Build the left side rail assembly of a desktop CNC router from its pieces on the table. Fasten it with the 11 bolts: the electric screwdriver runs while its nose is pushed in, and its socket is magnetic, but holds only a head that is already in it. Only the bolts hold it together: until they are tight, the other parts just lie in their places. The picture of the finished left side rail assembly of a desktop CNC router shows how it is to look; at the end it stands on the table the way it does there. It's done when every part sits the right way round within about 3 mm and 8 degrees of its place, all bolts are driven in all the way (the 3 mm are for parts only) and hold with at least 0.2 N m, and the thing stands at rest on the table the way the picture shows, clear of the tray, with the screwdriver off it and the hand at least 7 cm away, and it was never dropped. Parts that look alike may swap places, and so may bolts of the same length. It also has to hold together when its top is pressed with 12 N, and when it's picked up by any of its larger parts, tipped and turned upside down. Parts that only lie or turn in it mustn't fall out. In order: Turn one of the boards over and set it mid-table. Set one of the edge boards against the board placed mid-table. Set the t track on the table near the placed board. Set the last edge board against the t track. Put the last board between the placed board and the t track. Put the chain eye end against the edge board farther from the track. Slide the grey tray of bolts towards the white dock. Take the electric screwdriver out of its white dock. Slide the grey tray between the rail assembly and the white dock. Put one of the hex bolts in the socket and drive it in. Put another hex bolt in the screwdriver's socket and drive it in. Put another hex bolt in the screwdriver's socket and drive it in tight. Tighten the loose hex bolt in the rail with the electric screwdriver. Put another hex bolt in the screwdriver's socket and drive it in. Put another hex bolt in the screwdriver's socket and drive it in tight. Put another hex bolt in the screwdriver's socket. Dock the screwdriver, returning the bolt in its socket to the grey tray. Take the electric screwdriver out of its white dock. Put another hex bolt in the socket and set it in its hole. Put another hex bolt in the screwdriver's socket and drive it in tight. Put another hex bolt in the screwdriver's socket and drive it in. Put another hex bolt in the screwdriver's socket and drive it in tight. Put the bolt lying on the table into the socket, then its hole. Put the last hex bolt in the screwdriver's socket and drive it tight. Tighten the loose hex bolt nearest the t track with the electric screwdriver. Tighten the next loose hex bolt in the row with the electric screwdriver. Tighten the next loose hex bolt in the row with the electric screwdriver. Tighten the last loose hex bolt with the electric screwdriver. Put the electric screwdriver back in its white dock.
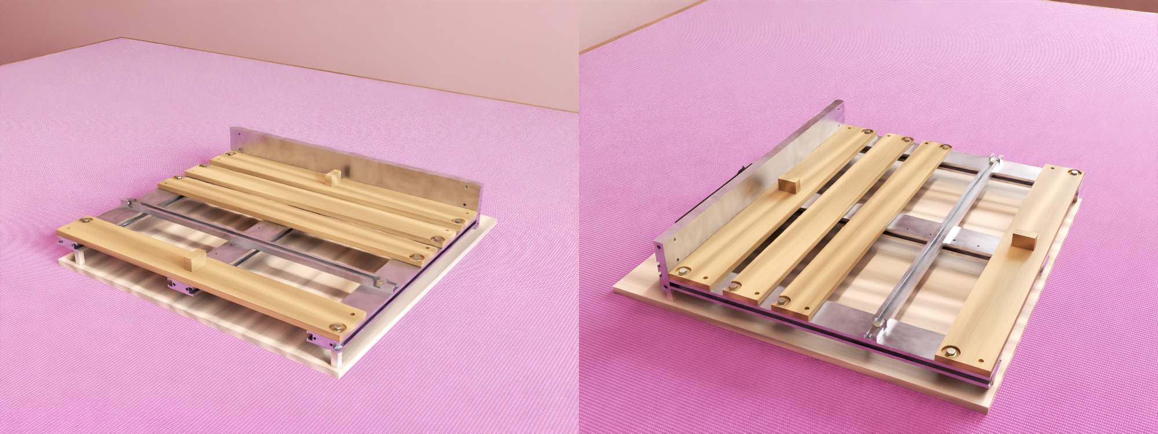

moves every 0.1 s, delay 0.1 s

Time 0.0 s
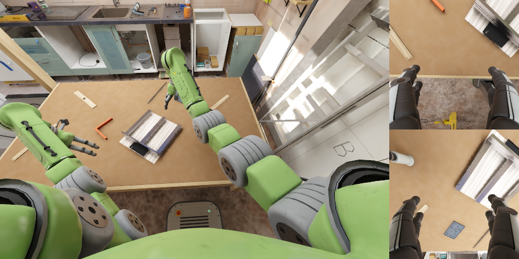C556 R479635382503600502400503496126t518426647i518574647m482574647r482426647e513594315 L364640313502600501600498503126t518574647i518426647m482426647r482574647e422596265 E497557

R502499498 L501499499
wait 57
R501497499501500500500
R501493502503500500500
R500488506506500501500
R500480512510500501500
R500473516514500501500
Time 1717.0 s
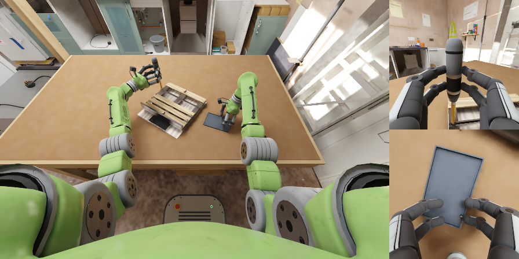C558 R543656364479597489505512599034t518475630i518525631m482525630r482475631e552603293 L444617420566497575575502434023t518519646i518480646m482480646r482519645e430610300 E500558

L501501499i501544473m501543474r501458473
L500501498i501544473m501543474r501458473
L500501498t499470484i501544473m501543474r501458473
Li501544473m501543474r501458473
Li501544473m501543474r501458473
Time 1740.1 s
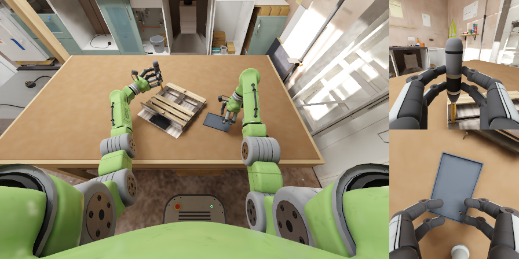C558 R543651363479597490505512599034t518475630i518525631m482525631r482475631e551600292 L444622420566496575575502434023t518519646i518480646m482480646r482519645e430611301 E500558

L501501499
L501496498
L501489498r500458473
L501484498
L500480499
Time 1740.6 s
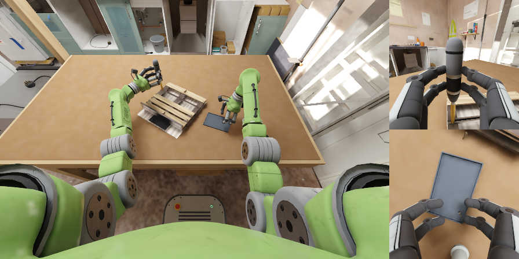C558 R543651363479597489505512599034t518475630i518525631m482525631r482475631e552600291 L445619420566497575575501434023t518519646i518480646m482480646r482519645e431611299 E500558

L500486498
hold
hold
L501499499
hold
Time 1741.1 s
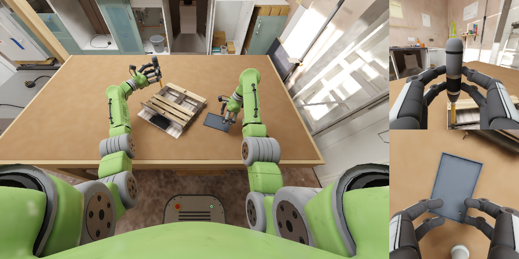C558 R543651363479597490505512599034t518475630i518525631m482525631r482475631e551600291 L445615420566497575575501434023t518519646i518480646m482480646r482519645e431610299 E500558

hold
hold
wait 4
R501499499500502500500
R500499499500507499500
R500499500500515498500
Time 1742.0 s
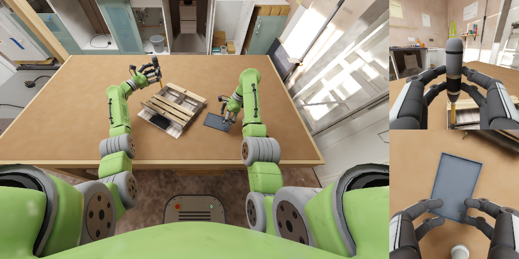C558 R543651363479597490506512599034t518475630i518525631m482525631r482475631e552600291 L445615420566497575575501434023t518519646i518480646m482480646r482519645e431610299 E500558

R500499502500524498500
R500499503500532498500e499506493
R500499504501537498500
R501499505501540498500
R501499505501541500500
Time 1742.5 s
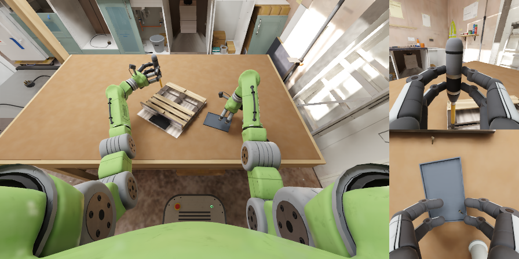C558 R542649364480598500552511585034t518475630i518525631m482525631r482475631e551601287 L445614420566497575575501434023t518519646i518480646m482480646r482519645e431610299 E500558

R501500504502539501500
R500499504502535502500
R500499503502528502500
R500499502501519502500
R500499500501510501500
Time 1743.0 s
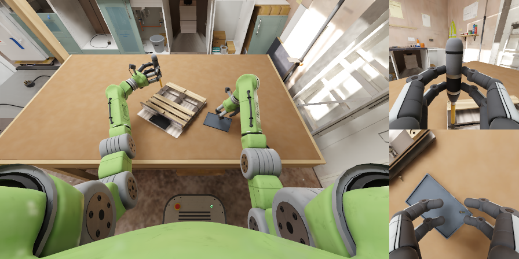C558 R542649368483597515594511533034t518475630i518525631m482525631r482475631e549602282 L445614420566497575575501434023t518519646i518480646m482480646r482519645e431610299 E500558

R500500499501504500500
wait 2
R501499499
hold
Lm499543474
hold
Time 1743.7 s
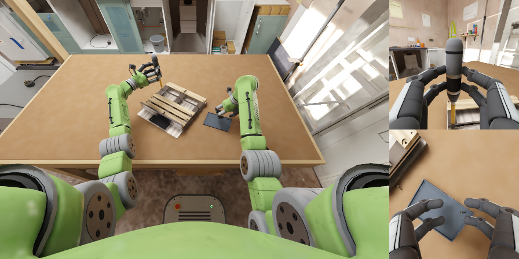C558 R542649368484597518596512525034t518475630i518525631m482525631r482475631e549602281 L445614420566497575575501434023t518519646i518480646m482480646r482519645e431610299 E500558

hold
Lm499543474
Li499544473m499543474
Li499544473m499543474
Li499544473m499543474
Li499544473m499543474
Li499544473m499543474
Lt501469484i499544473m499543474r499458474
Li499544473m499543474r499458474
Li499544473m499543474r499458474
Li499544473m499543474
Li499544473m499543474
Li499544473m499543474
Li499544473m499543474
Li499544473m499543474
Li499544473m499543474
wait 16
R501503499500498500500
R501507498500495500500
R500511498500495500500
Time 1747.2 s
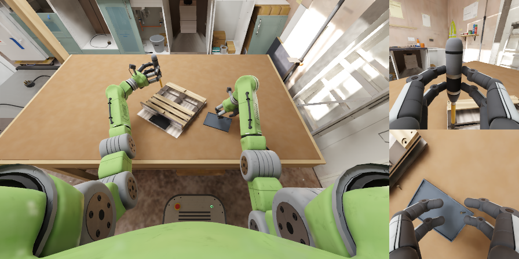C558 R542650368484597517596512526034t518475630i518525631m482525631r482475631e549602281 L445614420566497575575501434023t519519646i518480646m482480646r482519645e431610299 E500558

R500512499500496500500
R500509499
R500506499
hold
hold
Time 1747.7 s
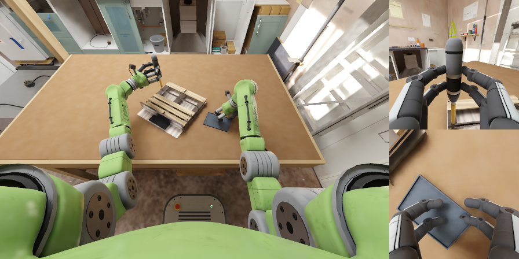C558 R542656368483597516594512531034t518475630i518525631m482525631r482475631e549604281 L445614420566497575575501434023t519519646i518480646m482480646r482519645e431610299 E500558

hold
hold
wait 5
R499499498
R498499497e499504501 Lt500470484
R496499497 Le500498502
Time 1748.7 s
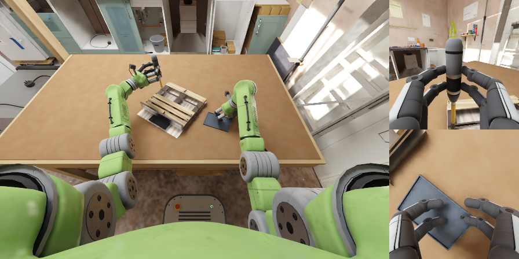C558 R542655368483597516594512531034t518475630i518525631m482525631r482475631e549604281 L445614420566497575575501434023t519519646i518480646m482480646r482519645e431610299 E500558

R495499497
R495499497
R495500496
R495499497
R495499497
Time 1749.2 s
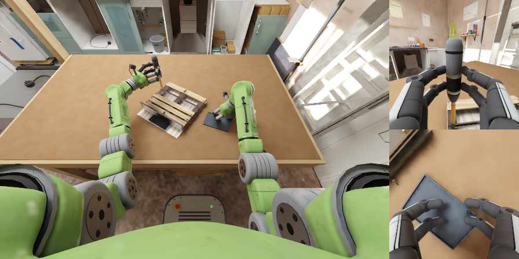C558 R539655367483597516594511531034t518475630i518525631m482525631r482475631e548605280 L445614420566497575575501434023t519519646i518480646m482480646r482519645e431610299 E500558

R495499497
R495500496
R495500496
R495499497
R496498498
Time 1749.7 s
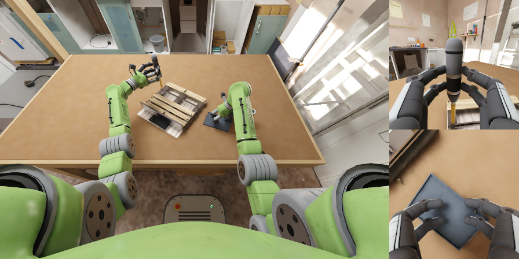C558 R536656366483597516594512531034t518475630i518525631m482525631r482475631e548605278 L445614420566497575575501434023t519519646i518480646m482480646r482519645e431610299 E500558

R497496498
R500491498
R502487499
R503487499
R503488500
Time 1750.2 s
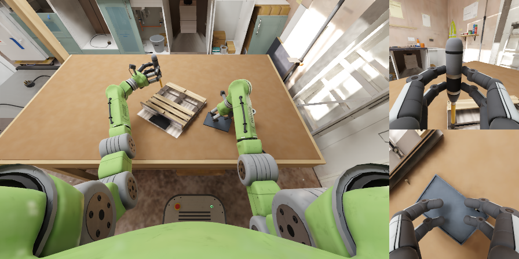C558 R535652365483597516594512531034t518475630i518525631m482525631r482475631e547604278 L445614420566497575575501434023t519519646i518480646m482480646r482519645e431610299 E500558

R502493499
R501497499
hold
R500499499 Lm500544473
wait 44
Li501544473m501544473
Li501544473m501544473
Li501544473m501544473
Li501544473m501544473
Li501544473m501544473
Li501544473m501544473r501458475
Li501544473m501544473r501458475
Li501544473
Li501544473
Li501544473
Li501544473
Li501544473
Li501544473
Li501544473
Li501544473
Li501544473
Li501544473r501458474
Li501544473r501458474
Li501544473
Li501544473
Li501544473
Li501544473m501544472
Li501544473m501544472
Li501544473m501544472
Li501544473
Li501544473m501544473r501458475
Li501544473m501544473r501458475
Li501544473m501544472
Li501544473m501544472r501458474
Li501544473m501544472r501458474
Lt499470484i501544473m501544472r501458474
Li501544473m501544472r501458474
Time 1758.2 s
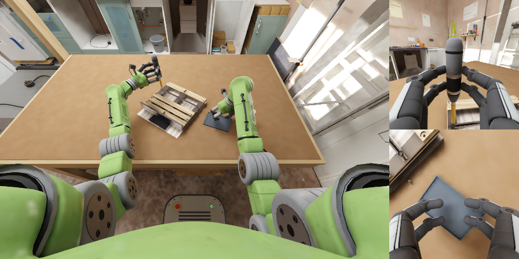C558 R536649366483597516594512531034t518475630i518525631m482525631r482475631e547602279 L445614420566497575575501434023t519519646i518480646m482480646r482519645e431610299 E500558

Li501544473m501544472r501459474
Li501544474m501544473r501459475
Lt501470484i501544473m501544472r501459475
Li501544473m501544472r501459475
Li501544473m501544472r501459475
Li501544473
Li501544473m501544473r501458475
